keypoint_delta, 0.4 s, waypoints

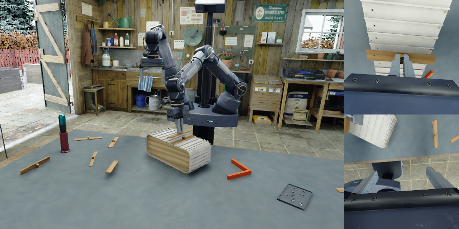R -104 188 1337, 0 100 0, -97 0 22, 110. L 51 404 1123, 13 99 -12, 70 -1 71, 7. Base. Camera 567, 1 28 96, 100 -3 0

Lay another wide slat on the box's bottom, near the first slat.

R500500500 L499513502495500493504499503
